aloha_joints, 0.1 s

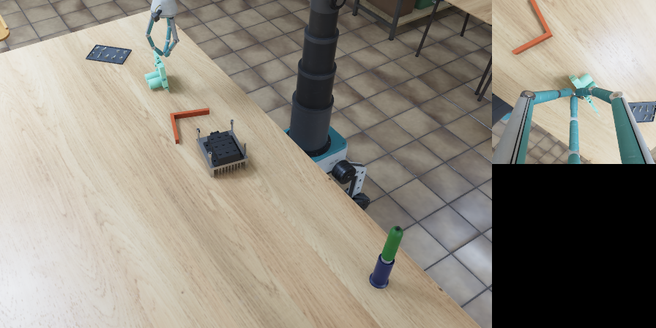R joints 45 43 -62 115 53 -96 136, 523 -187 156, 10 -2 -99, 25 -97 5, 6, tips 0 -11 199, 8 4 198, -8 4 198. Torso joints 484. Base. Camera 1088 1191 1141, -38 -58 -72, -84 54 1
[0.782, 0.754, -1.082, 2.009, 0.927, -1.671, 2.379, 0.03, 0.000, -0.011, 0.199, 0.008, 0.004, 0.198, -0.008, 0.004, 0.198, 0.484, 0.000, 0.000, 0.000]

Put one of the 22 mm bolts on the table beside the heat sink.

[0.806, 0.657, -1.167, 2.055, 0.870, -1.712, 2.337, 0.00, 0.000, -0.008, 0.197, 0.006, 0.002, 0.197, -0.006, 0.002, 0.197, 0.482, 0.000, 0.000, 0.000]
